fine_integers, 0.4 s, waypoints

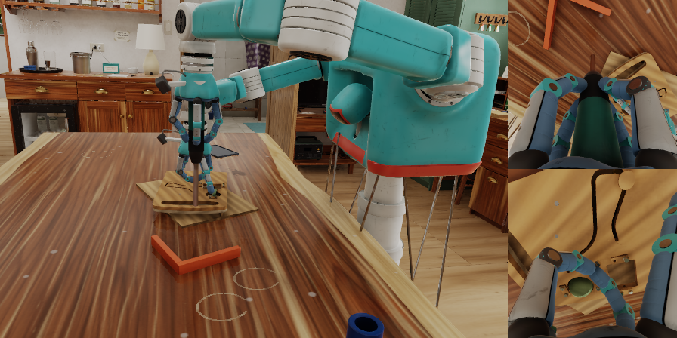R 499 -38 814, 0 0 -100, -89 -45 0, 0, tips 0 -6 111, 91 0 113, 0 6 111, -90 0 114. L 492 166 980, 1 0 -100, 100 4 1, 24, tips 0 19 122, 17 0 122, 0 -19 123, -21 0 123. Base. Camera 477 953 1166, -12 -95 -30, -99 12 5
49934,-3804,81364,-26780,16401,-68,0,0,-560,11097,9083,0,11325,0,559,11103,-8952,0,11408,49167,16580,98026,21708,22631,166,2421,0,1859,12242,1689,0,12239,0,-1903,12306,-2132,0,12282,0,0,0

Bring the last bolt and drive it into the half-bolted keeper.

50241,-1901,80764,-26641,16638,-55,0,0,-441,10991,9226,0,11197,0,319,10930,-8884,0,11394,49151,16576,98127,21711,22638,165,923,-200,-942,10439,-1611,100,9739,-700,1892,9407,1868,100,9181,16,-3,4
